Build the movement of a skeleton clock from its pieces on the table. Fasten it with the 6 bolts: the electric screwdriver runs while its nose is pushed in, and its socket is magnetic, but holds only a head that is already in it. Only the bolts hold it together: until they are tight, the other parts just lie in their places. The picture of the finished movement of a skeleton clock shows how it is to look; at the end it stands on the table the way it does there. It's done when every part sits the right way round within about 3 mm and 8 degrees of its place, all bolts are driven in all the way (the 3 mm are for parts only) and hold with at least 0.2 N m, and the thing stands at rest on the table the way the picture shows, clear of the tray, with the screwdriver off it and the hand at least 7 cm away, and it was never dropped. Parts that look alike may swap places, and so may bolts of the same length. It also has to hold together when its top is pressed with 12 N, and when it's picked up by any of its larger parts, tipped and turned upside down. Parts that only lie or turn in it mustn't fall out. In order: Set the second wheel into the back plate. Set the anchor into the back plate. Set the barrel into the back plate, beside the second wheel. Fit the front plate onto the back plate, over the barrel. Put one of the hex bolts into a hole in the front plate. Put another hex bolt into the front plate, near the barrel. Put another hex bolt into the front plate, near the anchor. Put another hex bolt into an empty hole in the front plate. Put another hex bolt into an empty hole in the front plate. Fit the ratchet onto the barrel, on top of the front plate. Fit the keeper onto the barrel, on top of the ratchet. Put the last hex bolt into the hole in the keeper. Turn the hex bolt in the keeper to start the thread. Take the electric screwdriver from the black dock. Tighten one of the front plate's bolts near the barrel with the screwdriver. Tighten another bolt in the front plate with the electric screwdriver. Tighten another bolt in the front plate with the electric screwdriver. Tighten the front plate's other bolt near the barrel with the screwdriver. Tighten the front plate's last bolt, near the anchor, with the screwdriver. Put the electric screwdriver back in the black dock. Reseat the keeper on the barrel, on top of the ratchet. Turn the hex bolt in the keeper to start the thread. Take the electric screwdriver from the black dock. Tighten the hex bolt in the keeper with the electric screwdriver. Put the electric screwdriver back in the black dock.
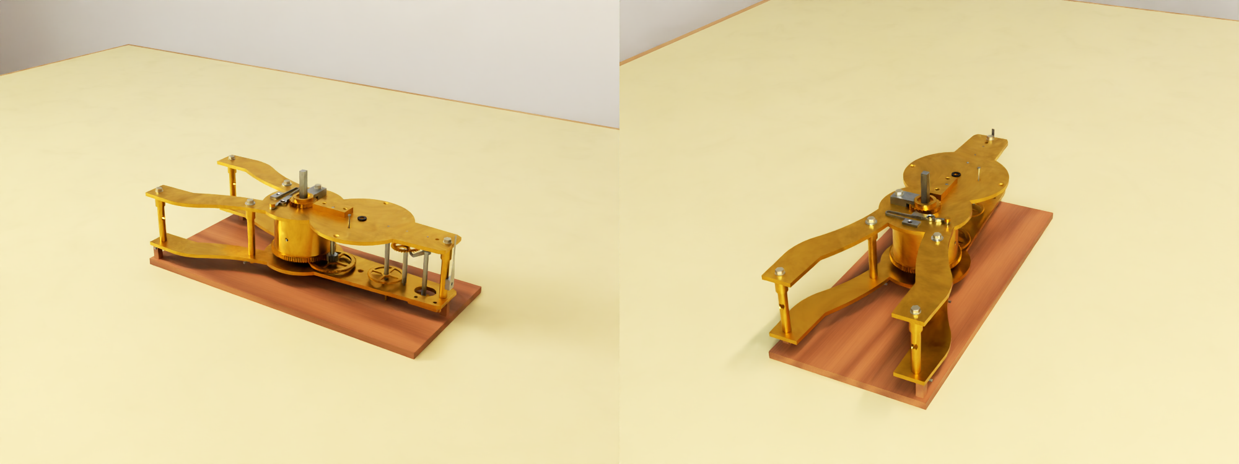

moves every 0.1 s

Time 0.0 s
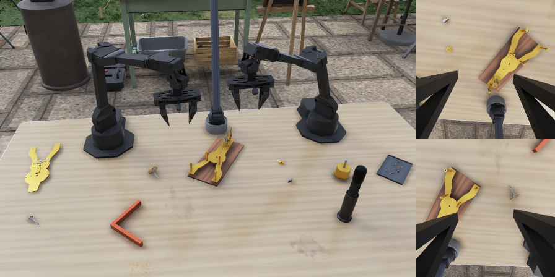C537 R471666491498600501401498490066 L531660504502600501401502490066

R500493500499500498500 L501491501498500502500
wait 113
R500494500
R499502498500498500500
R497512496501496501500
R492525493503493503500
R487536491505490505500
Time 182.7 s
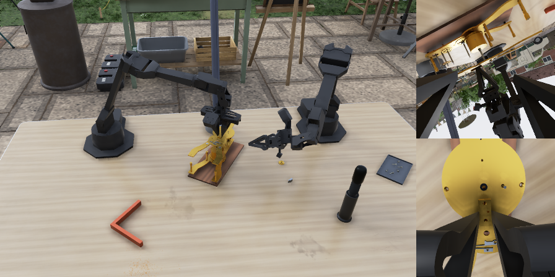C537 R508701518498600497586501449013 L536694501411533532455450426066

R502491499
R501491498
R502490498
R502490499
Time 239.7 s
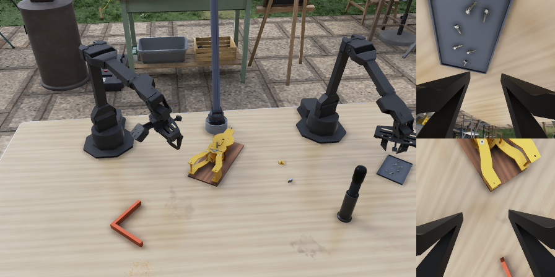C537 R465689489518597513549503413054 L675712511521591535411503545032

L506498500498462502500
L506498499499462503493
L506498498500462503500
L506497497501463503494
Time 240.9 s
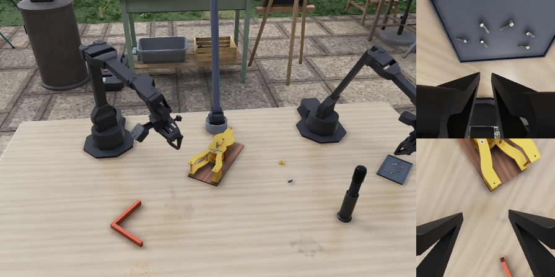C537 R465689489518597513549503413054 L678714510460584536428496431013

L512502493506468506500
L511506493506473506500
L510512493504479504500
L508517494503485503500
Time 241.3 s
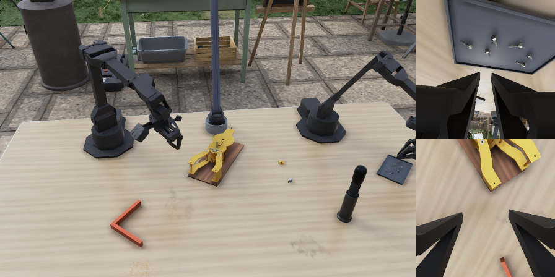C537 R465689489518597513549503413054 L681718508445578529451498413013

L505518497
L502516499500496501500
L501510500
hold
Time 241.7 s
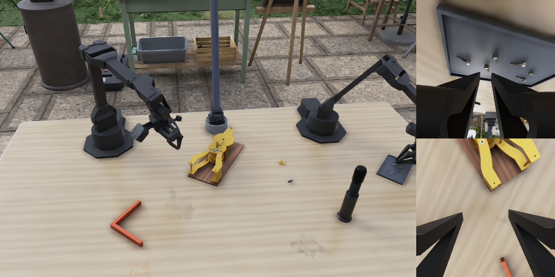C537 R465689489518597513549503413054 L681723508443577527455498411013

hold
hold
hold
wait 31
L502499499
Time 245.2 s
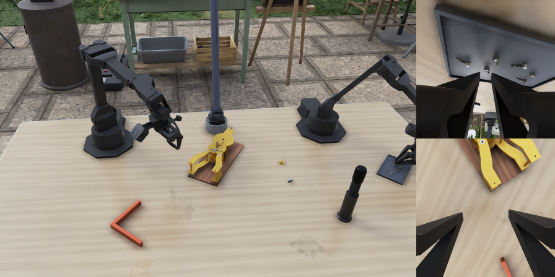C537 R465689489518597513549503413054 L681724508442577527455498411013

L502502498
L503503498
L503503498
L503502497
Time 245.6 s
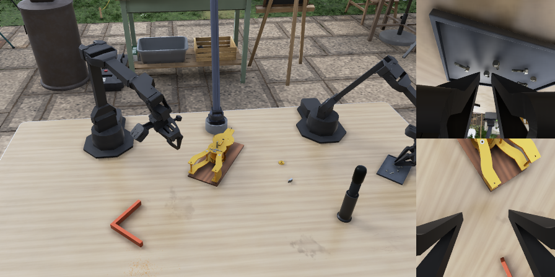C537 R465689489518597513549503413054 L681726508442577527455498411013

L503501497
L503500497
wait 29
L504496497
L504492497498499498500
L504490497
L504490497498499497487
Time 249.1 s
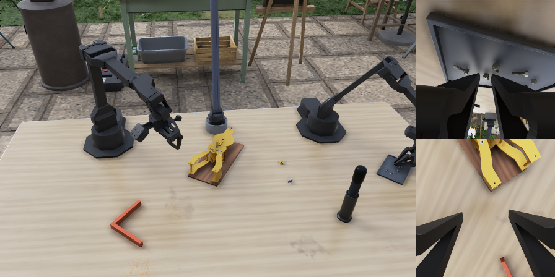C537 R465689489518597513549503413054 L681726508442577527455498410013

hold
hold
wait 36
R502493500499501497500 L504489497
R502497504502502497500 L505484496497500497500
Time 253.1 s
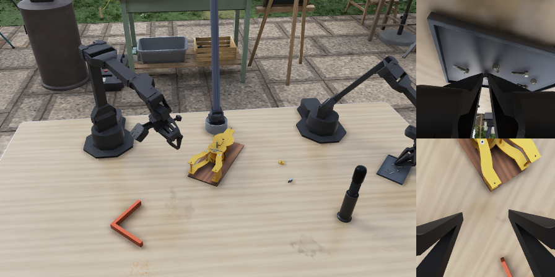C537 R465689489519597513549503413054 L681726508442577527456498410006

R503502509506504496500 L505478496
R504507514511507495500 L504471495
R506510519515510493500 L503463494497501496500
R509512524520513491500 L500454492498502495500
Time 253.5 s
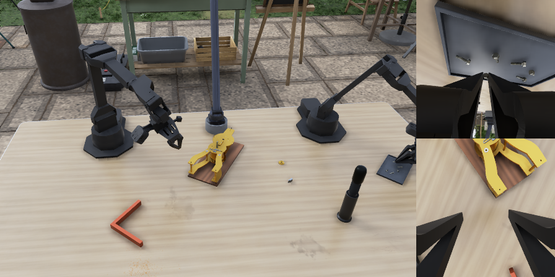C537 R466691493523595522545509411054 L681722508442577527455498411006

R511513528523516490500 L494445489498505493500
R512511529526519489500 L486437485499509491500
R513509527526521489500 L477432482499512489500
R513506524527522489500 L469432479499515488500
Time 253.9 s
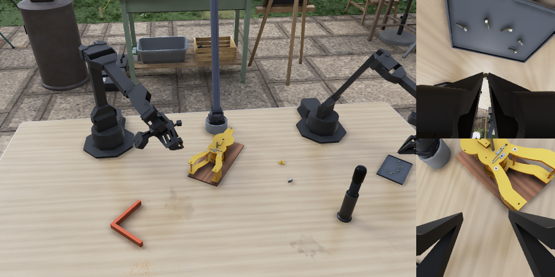C537 R470696502538583540531529409054 L677708505448579532449502414006

R513503520526523489504 L463434478499517486500
R513501516526524490500 L458439477499519484500
R512500511525525491500 L455443476498519483500
R511499507525526491500 L451446476496520482500
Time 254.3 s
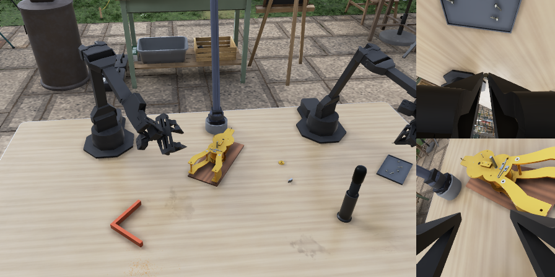C537 R473697508554568549515549414058 L667693500463583542436510423006

R510499502524527492500 L449449476494520482500
R508499498524528493500 L446453477493520481500
R506499494523528494505 L444456478491520481500
R504500491523528494500 L442459479489520482500
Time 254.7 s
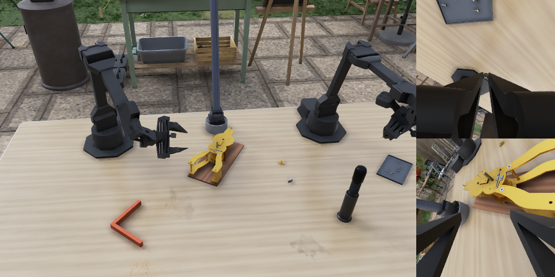C537 R476698509572551547497570428058 L651681492489588545424522439006

R502501488522528495503 L440462480487520483500
R499503486521528496500 L439465480486520484500
R497504485519526496500 L437469480485519486500
R496504485516523497500 L435474480485519487500
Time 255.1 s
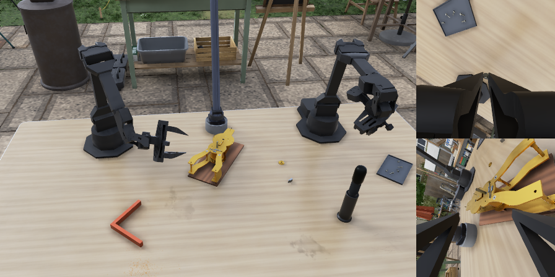C537 R476700506588536532482586452063 L629672485517592535416532456006

R496503487513519498503 L434479482485518488500
R497502490510514498500 L433482484484518490500
R497500492507510499500 L433485486484517491500
L432486488483517493500
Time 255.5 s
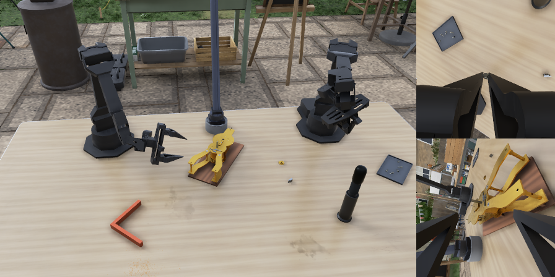C537 R475701503592532521476591467066 L608668480534593517413537468006

R499498496 L430487491483516495500
L429489494483516496500
L428492497483515497500
R500497498 L428494499484515498500
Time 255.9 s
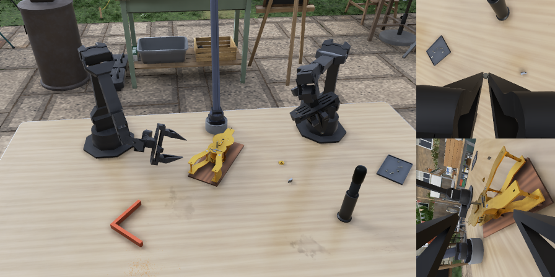C537 R475701503593532519475592469066 L586666478540591496410539478006

L429495502484515500500
L429496504484514501500
L430497507484514502500
L429499510485514502500
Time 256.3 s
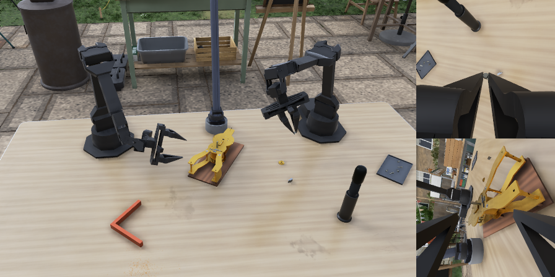C537 R475701503593532519475592469066 L564668480539589476408537487006

L429501514486514503500
L430503517486513504500
L431505520486513505500
L432507522487513505500
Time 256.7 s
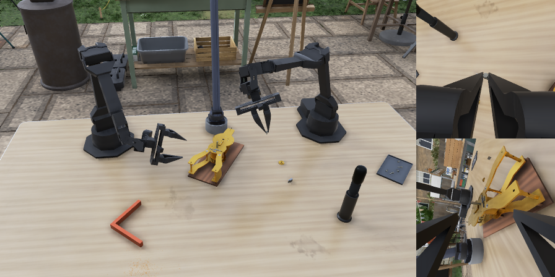C537 R475701503593532519475592469066 L543671485533585459406534496006

L433509524488513506500
L434511526489513506500
L436513527489513507500
L438516529489512507500
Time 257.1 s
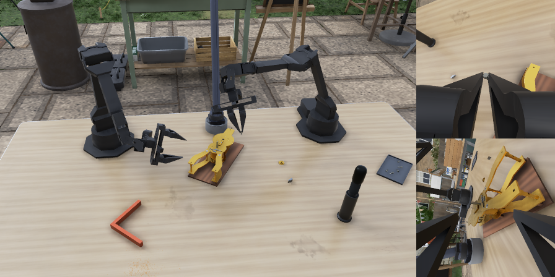C537 R475702503593532519475592469066 L525676491525582448405531504006

L441520531490512507500
L445526532491512506500
L450532531493511506500
L456536528494510505500
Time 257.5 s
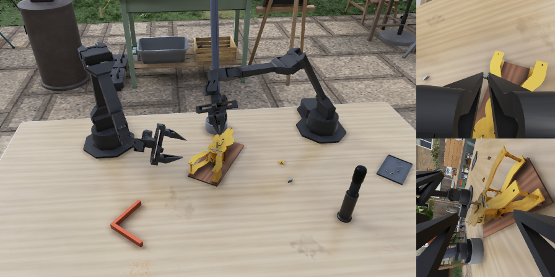C537 R475702503593532519475592469066 L507686501513577438405528514006

L464539523495508505500
L475538516496506503500
L484533509497504503500
L492524504
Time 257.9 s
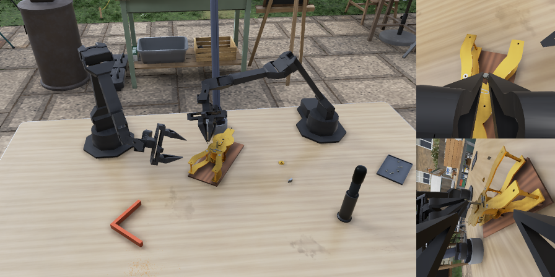C537 R475702503593532519475592469066 L496702509505575434405525521006

L496514501
L498504500
hold
hold
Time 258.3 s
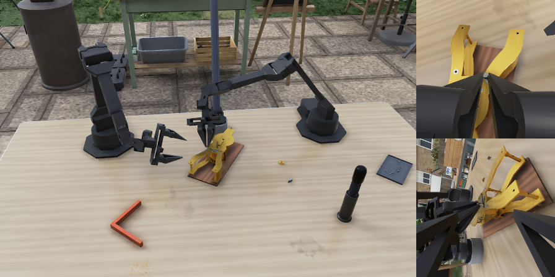C537 R475702503593532519475592469066 L496707509504575434406525522006

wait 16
L498493500
L498495500
L498497500
L498499500
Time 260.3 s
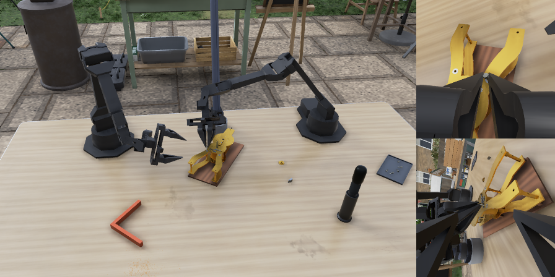C537 R474702503593532519475592469066 L496708509504575434406525522006

L498499500
L498498500
L498497500
hold
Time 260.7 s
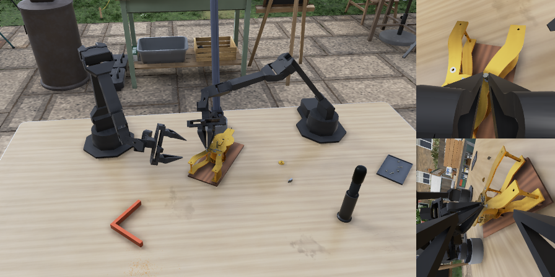C537 R474702503593532519475592469066 L496709509504575434406525522006

L499495500
hold
hold
hold
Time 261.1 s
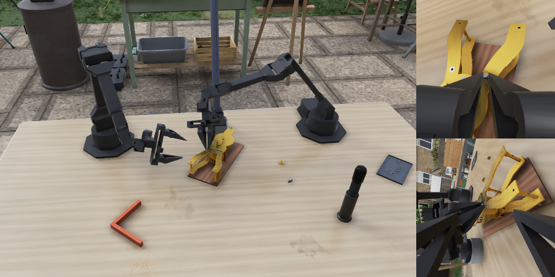C537 R474702503593532519475592469066 L496710509504575434406525522006

hold
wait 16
L498493500499500502514
L498493500499500502511
hold
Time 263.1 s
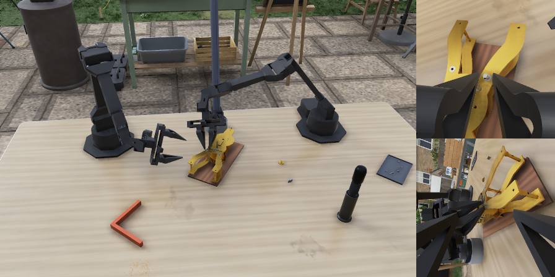C537 R474702503593532519475592469066 L496710509504574433406525522016

hold
L499493500
hold
hold
hold
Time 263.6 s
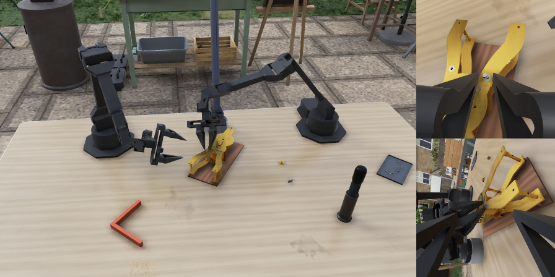C537 R474702503593532519475592469066 L496710509504574433406525522017

hold
hold
hold
hold
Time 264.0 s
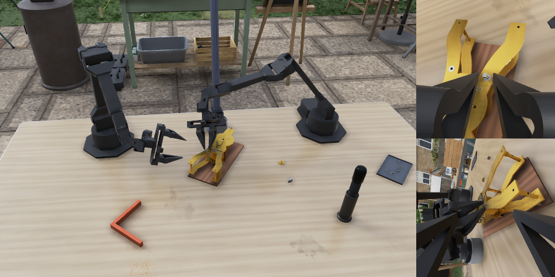C537 R474702503593532519475592469066 L496710509504574433406525522017

hold
hold
hold
hold
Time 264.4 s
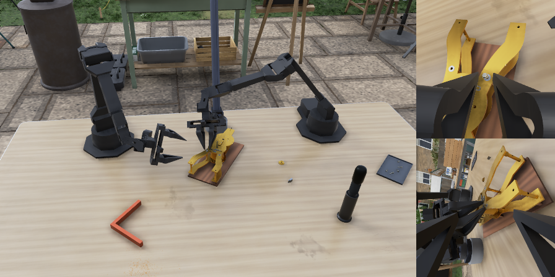C537 R474702503593532519475592469066 L496710509504574433406525522017

hold
hold
hold
hold
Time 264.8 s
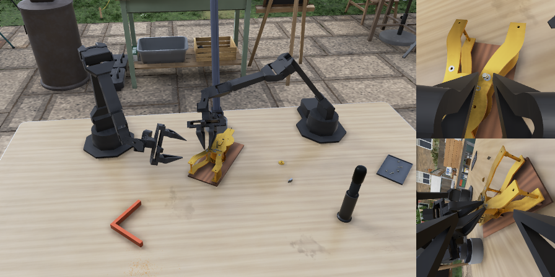C537 R474702503593532519475592469066 L496710509504574433406525522017

hold
hold
hold
hold
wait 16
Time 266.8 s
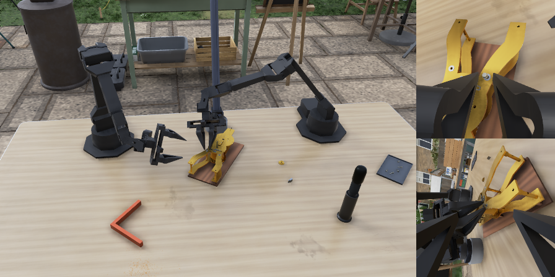C537 R474702503593532519475592469066 L496710509504574433406525522017

hold
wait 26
L498489499
L497479500499500504500
L495467502499500505500
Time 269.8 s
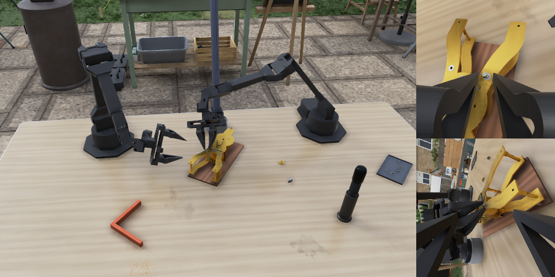C537 R474702503593532519475592469066 L496710509504574433406525522017

L496459503
L497451503498500506500
L502445499499499507500
L510443493500496506500
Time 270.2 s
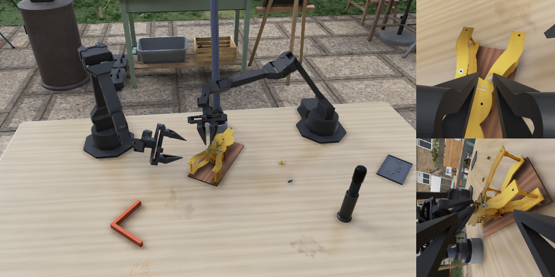C537 R474702503593532519475592469066 L497704510505575434405525521017

L522445483502493505500
L535448471503489505500
L547453460504486505500
L555459455504485505500
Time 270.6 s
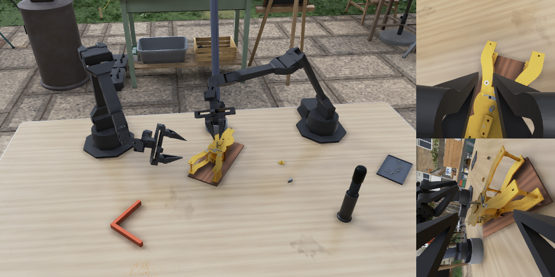C537 R474702503593532519475592469066 L505695504510577437404523514017

L559465455505484504500
L561468457505484505500
L562472460505483505500
L563475462505483506500
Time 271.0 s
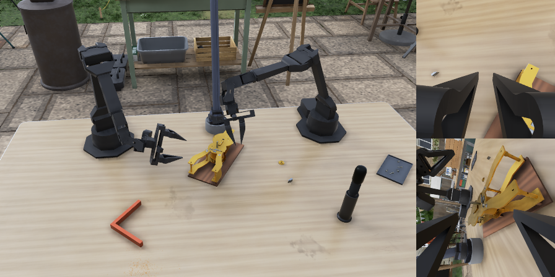C537 R474702503593532519475592469066 L523689491519581445402521498017

L564477465504483506500
L565479467504483506503
L567481470504483506500
L568483473504482507500
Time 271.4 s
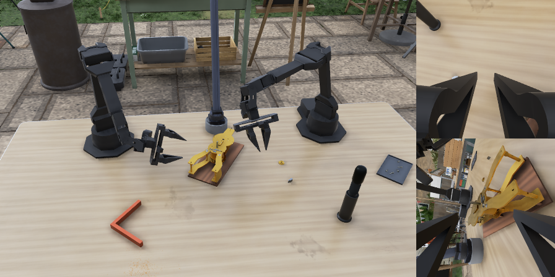C537 R474702503593532519475592469066 L546687479527586457404519478020

L569485476503482507496
L569486478503481507495
L569488482503481507500
L570489485503480507500
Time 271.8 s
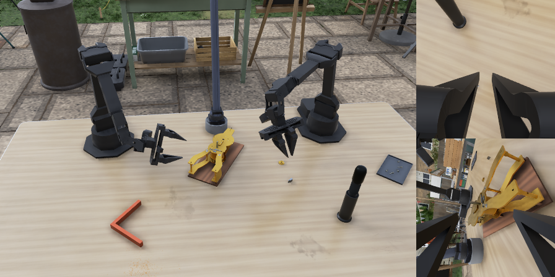C537 R474702503593532519475592469066 L567687472530590468410516460015

L571490488502479508500
L572492491502478508500
L572493494502478509500
L572494497501477509503
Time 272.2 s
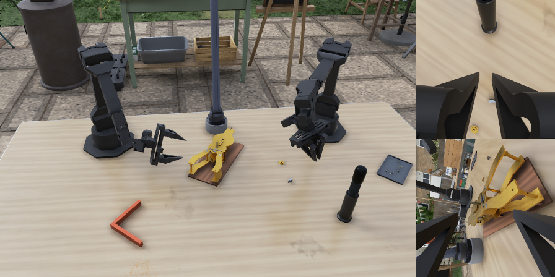C537 R474702503593532519475592469066 L587688470531593479419514444015

L572494500501477509500
L571495503500476509496
L571497507500476509500
L571498510500475509496
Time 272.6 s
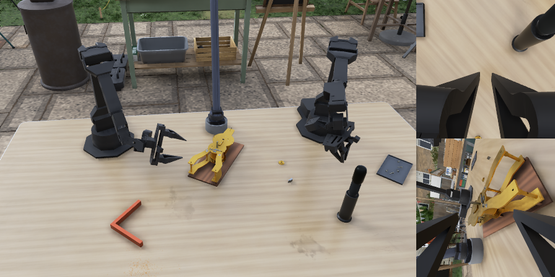C537 R474702503593532519475592469066 L612691471526596491437510423013

L570500513499474509500
L569501516499474509500
L567502519498473509500
L565503522497472509500
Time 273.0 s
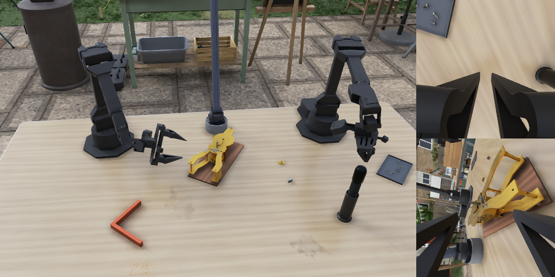C537 R474702503593532519475592469066 L634694476518598500460507409013

L564505524496472509500
L564508525496471509500
L563514527497471510500
L561521528497471510500
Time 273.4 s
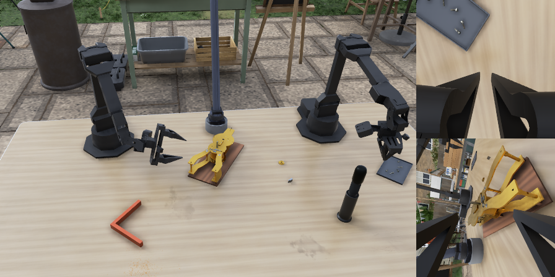C537 R474702503593532519475592469066 L653699484507600503490504401013

L559526528496472509500
L555532528496473508500
L547536525496476506500
L538539521497480505500
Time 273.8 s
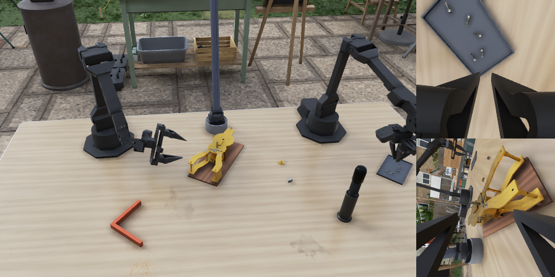C537 R474702503593532519475592469066 L670710493498600500519501402013

L526540514497487503500
L515538507498492502500
L508531502
L503523500
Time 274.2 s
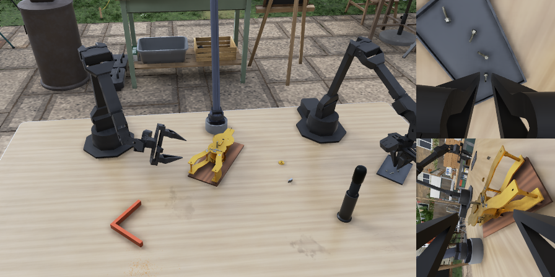C537 R474702503593532519475592469066 L675721496495600499528500404013

hold
L502505500
hold
hold
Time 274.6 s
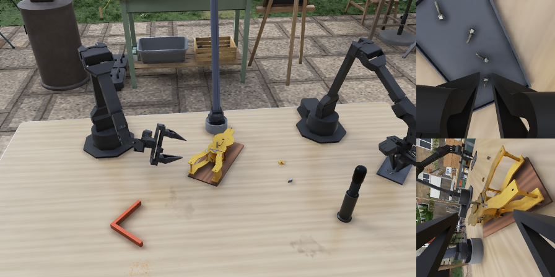C537 R474702503593532519475592469066 L675725496495600499528500404013

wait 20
L502499500
L502502499
L502504499
L502505499
